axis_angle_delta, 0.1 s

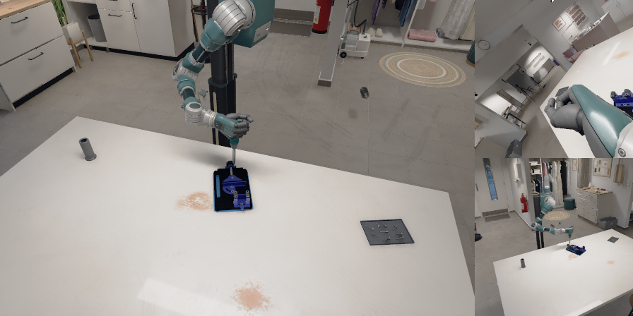R 282 -355 236, 65 75 -11, 76 -65 1, 0, tips 36 65 102, 20 39 67, 5 36 69, -9 30 67, -21 28 67. Base. Camera 733 -1169 886, -40 63 -66, 84 54 0

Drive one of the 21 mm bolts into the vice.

position: -0.1 -0.1 0.0; rotation: 0.87 -0.49 0.02 0.1; thumb: -0.2 0.2 -0.1; index: 0.0 0.5 -0.9; middle: -0.1 0.6 -1.4; ring: -0.2 1.1 -1.6; little: 0.0 1.2 -2.3
base: 0.0 0.0 0.0
